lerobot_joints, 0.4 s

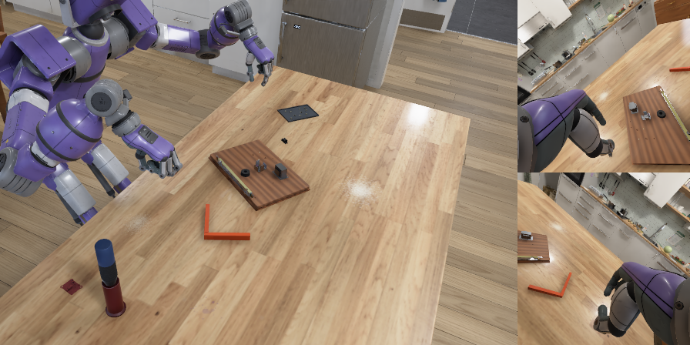R joints 78 54 -17 115 63 -99 23, 514 -287 1036, 0 0 -100, 98 18 0, 10, tips 17 29 107, 18 65 108, 7 43 75, -10 40 66. L joints 77 55 -16 116 63 -99 23, 509 290 1039, 0 1 -100, -99 17 0, 17, tips 15 -24 124, 15 -69 125, 6 -43 74, -10 -40 66. Torso joints 383. Base. Camera 1028 -972 1717, -28 74 -62, 91 41 8
{"right_j1.pos": 78.3, "right_j2.pos": 54.4, "right_j3.pos": -16.6, "right_j4.pos": 114.6, "right_j5.pos": 63.0, "right_j6.pos": -99.2, "right_j7.pos": 22.6, "right_grip.pos": 10, "right_thumb_x.pos": 17.4, "right_thumb_y.pos": 29.4, "right_thumb_z.pos": 106.7, "right_index_x.pos": 17.7, "right_index_y.pos": 64.7, "right_index_z.pos": 107.9, "right_middle_x.pos": 6.7, "right_middle_y.pos": 43.4, "right_middle_z.pos": 74.6, "right_ring_x.pos": -9.8, "right_ring_y.pos": 40.3, "right_ring_z.pos": 66.2, "left_j1.pos": 77.5, "left_j2.pos": 55.5, "left_j3.pos": -15.5, "left_j4.pos": 115.7, "left_j5.pos": 63.2, "left_j6.pos": -99.4, "left_j7.pos": 23.3, "left_grip.pos": 18, "left_thumb_x.pos": 15.1, "left_thumb_y.pos": -23.9, "left_thumb_z.pos": 124.0, "left_index_x.pos": 15.1, "left_index_y.pos": -69.4, "left_index_z.pos": 125.3, "left_middle_x.pos": 6.1, "left_middle_y.pos": -43.0, "left_middle_z.pos": 73.9, "left_ring_x.pos": -10.0, "left_ring_y.pos": -40.2, "left_ring_z.pos": 65.9, "t1.pos": 383.5, "forward.pos": 0.0, "left.pos": 0.0, "turn_left.pos": 0.0}

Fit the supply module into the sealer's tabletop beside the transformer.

{"right_j1.pos": 78.4, "right_j2.pos": 54.3, "right_j3.pos": -16.7, "right_j4.pos": 114.6, "right_j5.pos": 62.9, "right_j6.pos": -99.3, "right_j7.pos": 22.7, "right_grip.pos": 10, "right_thumb_x.pos": 17.5, "right_thumb_y.pos": 29.7, "right_thumb_z.pos": 107.0, "right_index_x.pos": 17.7, "right_index_y.pos": 65.1, "right_index_z.pos": 108.3, "right_middle_x.pos": 6.7, "right_middle_y.pos": 43.4, "right_middle_z.pos": 74.8, "right_ring_x.pos": -9.9, "right_ring_y.pos": 40.2, "right_ring_z.pos": 65.6, "left_j1.pos": 77.4, "left_j2.pos": 55.5, "left_j3.pos": -15.4, "left_j4.pos": 115.6, "left_j5.pos": 63.3, "left_j6.pos": -99.3, "left_j7.pos": 23.2, "left_grip.pos": 18, "left_thumb_x.pos": 14.6, "left_thumb_y.pos": -23.6, "left_thumb_z.pos": 124.0, "left_index_x.pos": 14.6, "left_index_y.pos": -68.5, "left_index_z.pos": 125.2, "left_middle_x.pos": 6.1, "left_middle_y.pos": -43.2, "left_middle_z.pos": 74.2, "left_ring_x.pos": -10.0, "left_ring_y.pos": -41.0, "left_ring_z.pos": 65.1, "t1.pos": 383.5, "forward.pos": 0.0, "left.pos": -8.3, "turn_left.pos": 0.0}
